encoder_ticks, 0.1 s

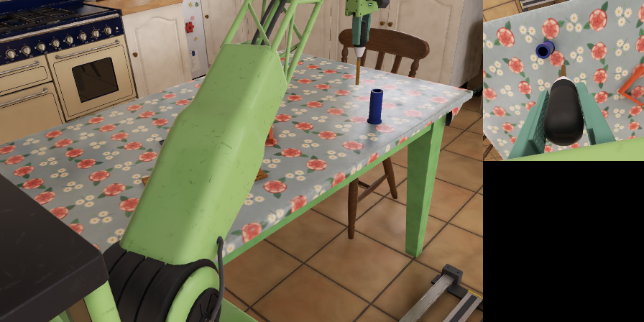R joints -15 56 48 0 76 110, 1076 281 266, -1 0 -100, -100 7 1, 36. Torso joints 609. Base. Camera -119 -350 633, 62 61 -50, 67 -74 -7
1872,2685,2597,2051,2912,3295,36,609,0,0,2048

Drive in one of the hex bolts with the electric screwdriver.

1872,2683,2600,2050,2910,3294,0,609,-38,5,2083
